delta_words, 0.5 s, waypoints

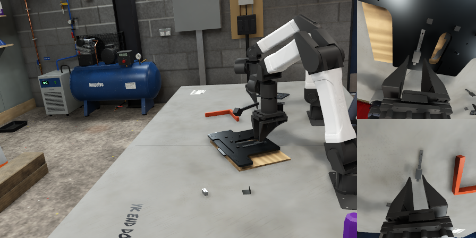R 327 485 1510, 2 100 -1, -100 1 -9, 27. L 241 489 1159, -1 100 -1, -27 1 96, 35. Camera 540, -3 32 95, 100 10 0

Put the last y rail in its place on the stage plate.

R right 21 down 1 near 6 tipnear 1 ccw 32 L left 53 up 23 near 53 tipaway 2 ccw 28 tipleft 1 open 1
